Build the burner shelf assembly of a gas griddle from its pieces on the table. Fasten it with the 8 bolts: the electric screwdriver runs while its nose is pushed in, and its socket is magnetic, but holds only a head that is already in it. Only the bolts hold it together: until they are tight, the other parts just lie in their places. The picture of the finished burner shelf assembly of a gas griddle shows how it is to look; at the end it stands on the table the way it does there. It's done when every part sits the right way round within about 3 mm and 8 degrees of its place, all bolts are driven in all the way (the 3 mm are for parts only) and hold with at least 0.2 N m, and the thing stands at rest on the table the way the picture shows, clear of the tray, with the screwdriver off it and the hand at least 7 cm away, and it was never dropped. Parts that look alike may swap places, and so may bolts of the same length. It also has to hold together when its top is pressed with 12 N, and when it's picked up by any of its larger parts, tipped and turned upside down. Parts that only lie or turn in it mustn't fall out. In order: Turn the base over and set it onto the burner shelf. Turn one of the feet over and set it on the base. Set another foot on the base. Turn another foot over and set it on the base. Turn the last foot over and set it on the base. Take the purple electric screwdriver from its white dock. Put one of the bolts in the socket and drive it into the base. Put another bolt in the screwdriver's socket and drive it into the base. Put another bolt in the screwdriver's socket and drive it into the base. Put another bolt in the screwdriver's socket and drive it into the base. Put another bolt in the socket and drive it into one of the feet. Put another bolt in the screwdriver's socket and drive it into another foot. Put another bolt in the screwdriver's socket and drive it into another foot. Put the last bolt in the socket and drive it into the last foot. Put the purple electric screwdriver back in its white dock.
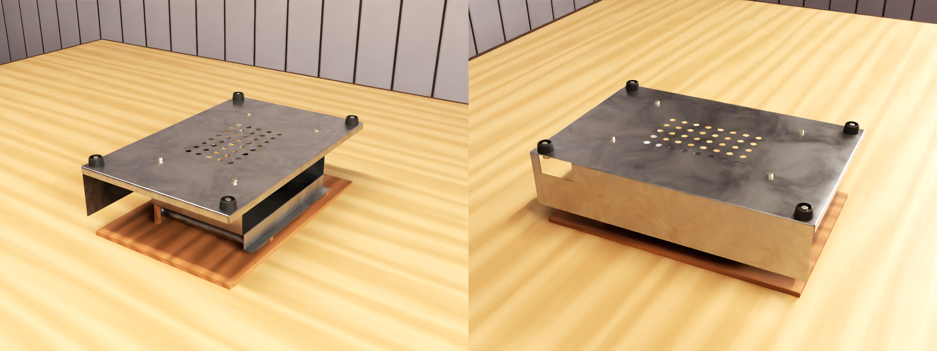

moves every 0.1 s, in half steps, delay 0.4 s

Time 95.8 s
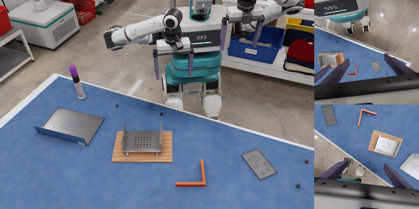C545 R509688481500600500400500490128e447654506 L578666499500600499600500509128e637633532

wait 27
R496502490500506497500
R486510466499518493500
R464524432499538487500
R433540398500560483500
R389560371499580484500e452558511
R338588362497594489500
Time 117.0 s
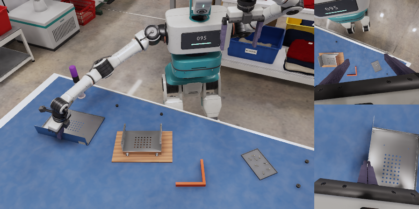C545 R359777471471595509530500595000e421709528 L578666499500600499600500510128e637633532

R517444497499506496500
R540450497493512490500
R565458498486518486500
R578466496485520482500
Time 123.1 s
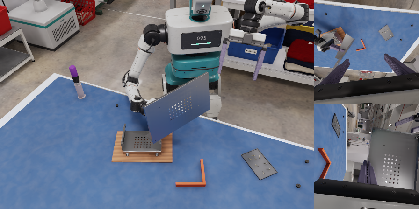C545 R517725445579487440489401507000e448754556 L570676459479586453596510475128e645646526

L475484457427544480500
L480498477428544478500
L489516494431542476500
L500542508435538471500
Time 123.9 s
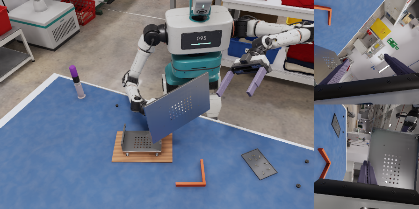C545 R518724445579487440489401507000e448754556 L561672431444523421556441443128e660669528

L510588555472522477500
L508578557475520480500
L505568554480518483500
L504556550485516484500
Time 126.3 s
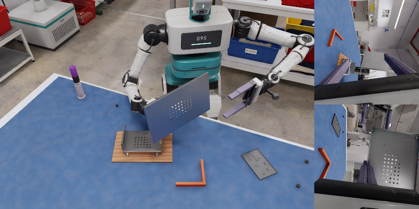C545 R517725445579487440489401507000e448754556 L566714457417509445501401483128e674696547

L477530573476522487460
L469526559479518481460
L457518531486510486460
L452508503493504493466
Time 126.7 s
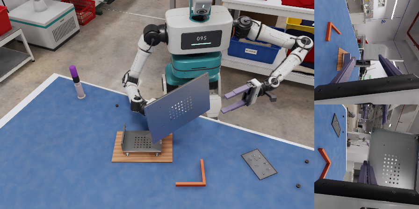C545 R517725445579487440489401507000e448754556 L564719468410503457500400493088e674700550

L458504491
L470502493
L484500496
hold
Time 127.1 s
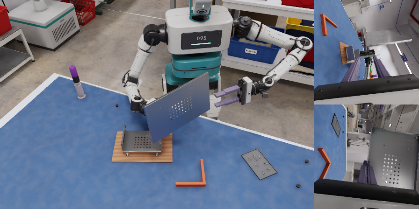C545 R517724445579487440489401507000e448754556 L556723478406507466490401507048e674701550

hold
hold
hold
hold
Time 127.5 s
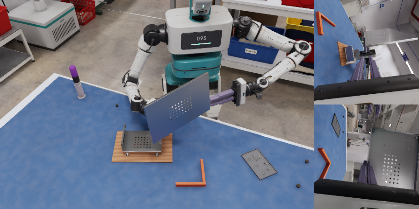C545 R517724445579487440489401507000e448754556 L550724476406507466490401508018e671703545

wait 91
L499500499
L492500494501500499500
L482498490
L475498486
L469498483
L468498479
L466500477
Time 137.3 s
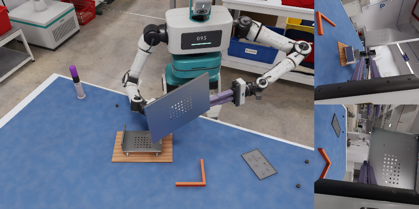C545 R518724445579487440489401507000e448754556 L549724475406508466489401507018e671703544

L463504477
L462504476
L463502474
L466500474
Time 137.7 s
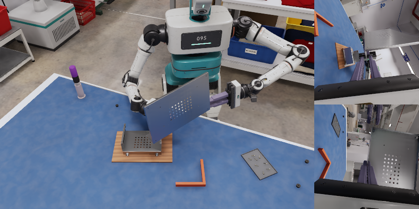C545 R517724445579487440489401507000e448754556 L542723471406508466489401507018e667704537

L470500479
L476500484
L484502490500498497500
L490502496
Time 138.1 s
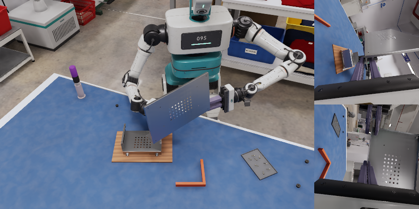C545 R517724445579487440489401507000e448754556 L534724465406508467489401507018e660706529

L496500499500500500500
hold
hold
L499500501500500500482
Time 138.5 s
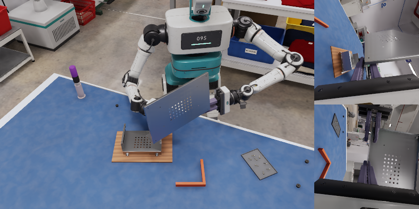C545 R517725445579487440489401507000e448754556 L529724462406509466488401507018e655706524

hold
hold
hold
hold
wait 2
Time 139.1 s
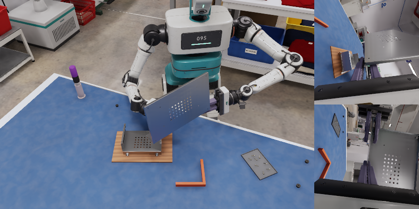C545 R517725445579487440489401507000e448754556 L528724462406509466488401507018e655706524

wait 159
R500500500499500501524
hold
hold
hold
R501500501500500500500 L500494500
hold
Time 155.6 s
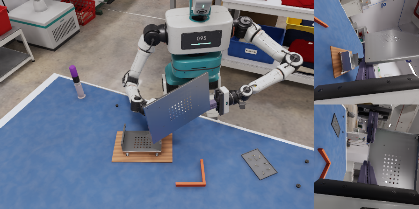C545 R517724445579486440488401507000e448754556 L528724462406509466488401507000e655707524

hold
R491504506
R480506514
R467506524
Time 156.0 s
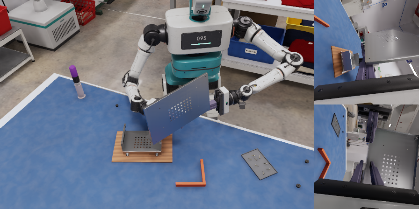C545 R517724445579486440489401508025e448754556 L528725462406510466487401506000e655706524

R457506534
R449508539
R443510542
R443500551
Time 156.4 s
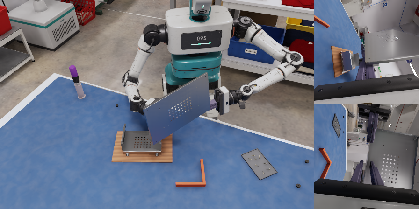C545 R515725446579486440489401507025e448754558 L529725462406510466487401506000e655705524

R450480561
R466456565e483484556 L514500497492500497500
R484436566 L534506489483500491500
R495434558 L557512481473500487500
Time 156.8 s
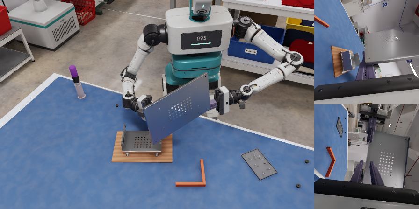C545 R504727454579487440489401507025e444753568 L529725462406510466487401506000e655705524

R498446544 L575518474466498480500
R497466525 L586520471462498476500
L589516471461498474500
L588518469461498474500e530490536
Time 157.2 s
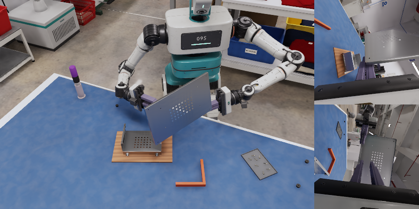C545 R496718468579487440489401507025e440749581 L532726461407512466483402511000e657704525

L586522471462498476500
L588524469461498477500
L588524469461498477500
L586522471462498476500
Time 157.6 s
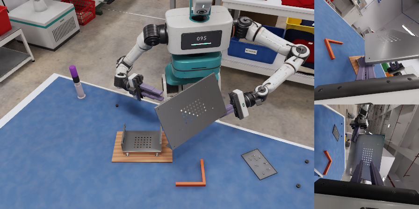C545 R496711474579487440489401507025e437746585 L550730455410520461465414537000e664699531

L582522472462498476500e514510528
L582520472462498476500
L584518471462496476500
L585520469463496477500
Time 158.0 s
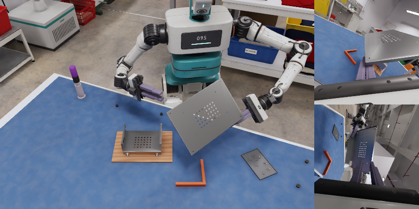C545 R496711474579486440489401507025e438746585 L570736448415525455450437559000e669700539

L584518468463498477500
L572514471468498481500
L554508481476498487500
L531502492486498494500
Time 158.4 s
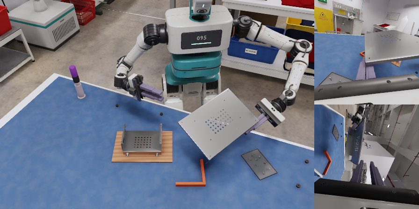C545 R496711474579486440489401508025e438746585 L589741442421529446439469573000e672702545

L511498497494498500500
hold
hold
hold
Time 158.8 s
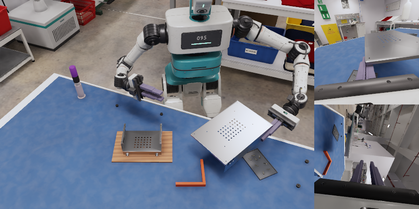C545 R496711474579486440489401507025e438746585 L605745436425528439437498577000e672706548

hold
hold
hold
B500500499
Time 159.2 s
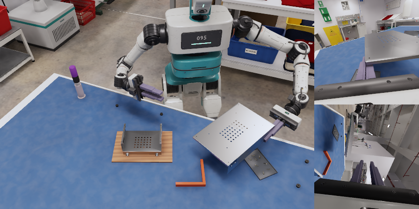C545 R496711474579486440489401507025e438746585 L606746436426528438436501577000e672707548

R497498503 L493498499 B500500493
R487498507500504500500 L482498493500504503500 B500500482
R473500513500508500500 L462496487500508503500 B500500469
R465502518500508500500 L449496483500508503500 B500500458
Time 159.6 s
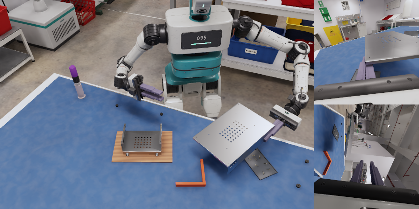C545 R496711474579486440489401507025e438746585 L606746436426528438436501577000e672707548

R465500521500508500500 L444496486501508504500 B500500449
R469500520500508500500 L451496487501508504500 B500500441
R473500518500508500500 L455496491500508506500e475504472 B500500434
R477500520499508499500 L460498497499506504500 B500500428
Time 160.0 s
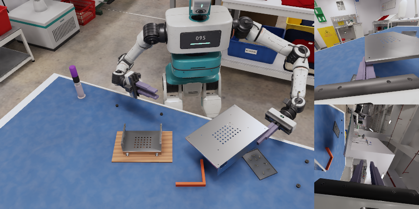C545 R487711478574487434489401508025e439746594 L594746431422528444442501582000e668707538

R483498517499506499500 L467496501500506503500 B500500425
R490498513500504500500e514506506 L477494503 B500500425
R494500506 L489496500 B500500426
R500500500 L500498500 B500500429
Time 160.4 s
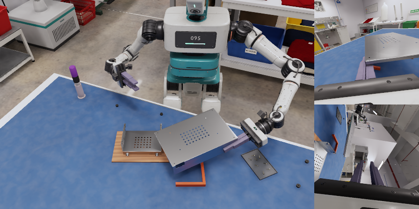C545 R462711495556487418492401510025e446745618 L554746423410528465464501593000e651708510

R504498496500498500500 L508496500 B500500434
R509498489500496500500 L520498497501498504500 B500500441
R510500482500494500500 L528498492501494504500 B500500449
R511500475500494500500 L535498487503492503500 B500500459
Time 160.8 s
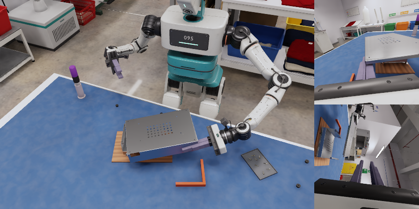C545 R441711519532487406495401512025e460746641 L512746426405528490489501599000e627708485

R513500470499492501500 L543494486503492503500 B500500470
R516500468500492500500 L550496482501492504500 B500500482
R517500463500490500500 L554498481501490504500
R517498463500490500500 L551496483503490503500
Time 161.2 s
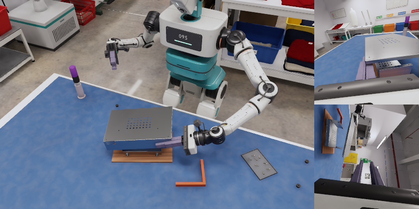C545 R432711537517487402497401513025e469746654 L486746433404528505506501600000e610708472

R514500472500494500500 L540496486503494503500
R509502486500496500500 L521496493503498503500
R501500496 L507498499503498503500
hold
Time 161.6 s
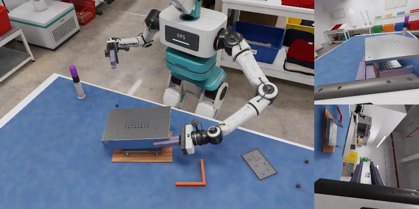C545 R432711536517486402497401513025e467746655 L487746433404528505505501600000e612708471

R501500499 L500496500
hold
hold
hold
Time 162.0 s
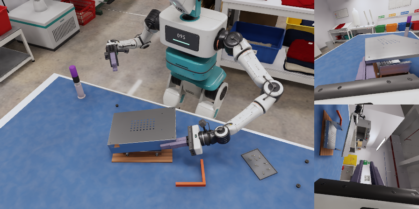C545 R434711532521486403496401513025e463747653 L493746431404528501502501600000e616707473

L500500500500500500500
hold
hold
hold
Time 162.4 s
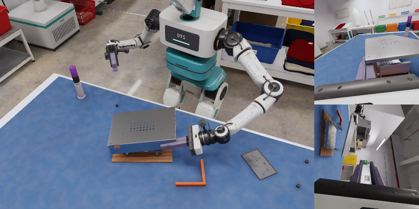C545 R434711532521486403496401513025e463747653 L493746431404528501501501600000e616707473

hold
hold
hold
hold
hold
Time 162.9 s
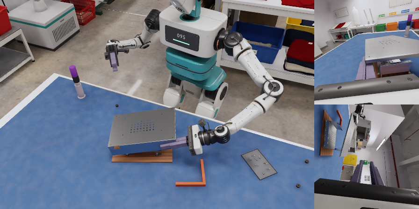C545 R434711532521486403496401513025e463747653 L493746430404529501501502600000e616706472

hold
hold
hold
hold
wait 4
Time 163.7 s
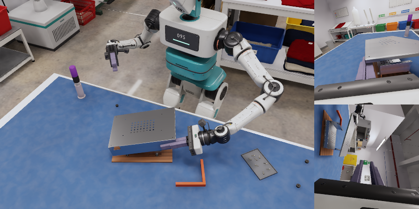C545 R434711532521486403496401513025e463747653 L493746430404529501501502600000e616706472

hold
hold
hold
hold
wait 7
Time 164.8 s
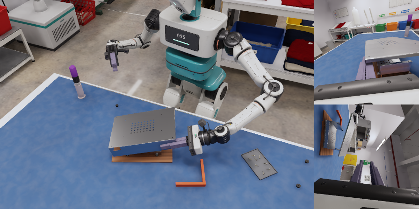C545 R434711532521486403496401513025e463747653 L493746430404529501501502600000e616706472

hold
hold
hold
hold
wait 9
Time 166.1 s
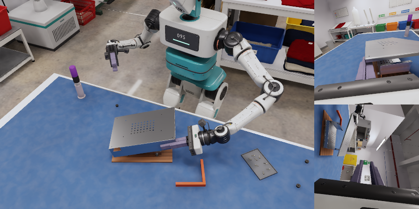C545 R434711532521486403496401513025e463747653 L493746430404529501501502600000e616706472

hold
hold
hold
hold
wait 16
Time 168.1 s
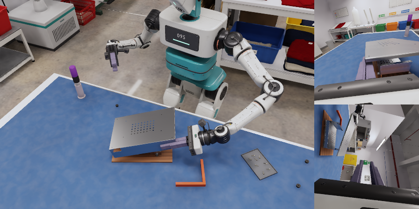C545 R434711532521486403496401513025e463747653 L493746430404529501501502600000e616706472

hold
hold
hold
hold
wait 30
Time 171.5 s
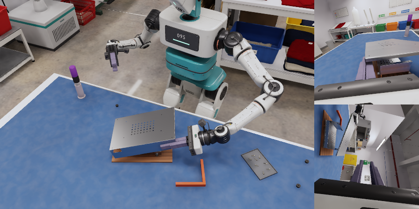C545 R434711532521486403496401513025e463747653 L493746430404529501501502600000e616706472

hold
hold
hold
hold
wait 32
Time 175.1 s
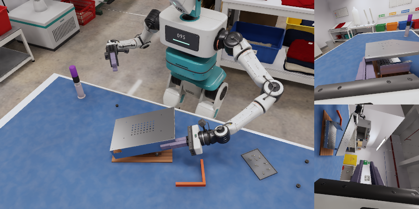C545 R434711532521486403496401513025e463747653 L493746430404529501501502600000e616706472

hold
hold
hold
hold
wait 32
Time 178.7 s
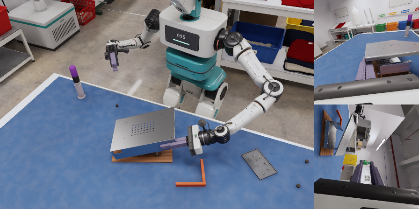C545 R434711532521486403496401513025e463747653 L493746430404529501501502600000e616706472

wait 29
L499496501503500509500
L497498503503502517500
L499504504504502524500
L500508503504502533500
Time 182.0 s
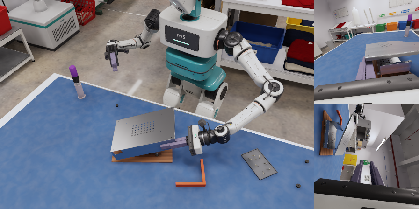C545 R434711532521486403496401513025e463747653 L493746430404529501501502600000e616706472

L500514503504502533500
L499524501504502521500
L496530501503500511500
L497536503
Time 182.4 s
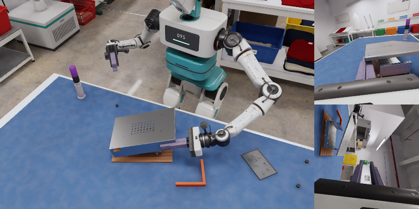C545 R434711532521486403496401513025e463747653 L493746431402519502502501600000e615712474

L499538501
L500538500
L501534499
L503526500
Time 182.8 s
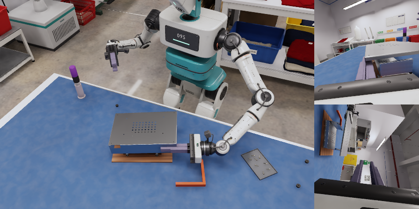C545 R434711532521486403496401513025e463747653 L492752431400503504504501600000e611723477

L503516500
hold
hold
hold
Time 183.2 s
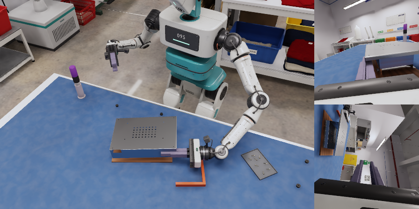C545 R434711532521486403496401513025e463747653 L492761431400503504504501600000e607728479

hold
hold
hold
hold
